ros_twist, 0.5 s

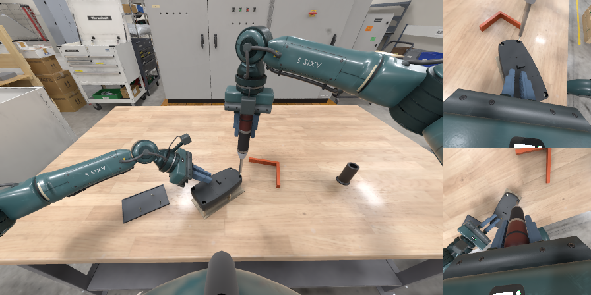R 497 -65 1024, 0 0 -100, -17 -99 0, 34. L 472 48 864, 12 -76 -64, -99 -16 1, 12. Base. Head 0 39. Camera 116 0 1277, 78 0 -63, 0 -100 0

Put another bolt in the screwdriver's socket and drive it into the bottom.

right_twist: {linear: {x: 0.002, y: -0.002, z: -0.004}, angular: {x: 0.00, y: 0.00, z: 0.00}}
right_gripper: {position: 0.000}
left_twist: {linear: {x: 0.005, y: 0.001, z: -0.031}, angular: {x: 0.01, y: 0.00, z: 0.01}}
left_gripper: {position: 0.012}
cmd_vel: {linear: {x: 0.000, y: 0.000}, angular: {z: 0.000}}
head: {pan: 0.00, tilt: 0.00}
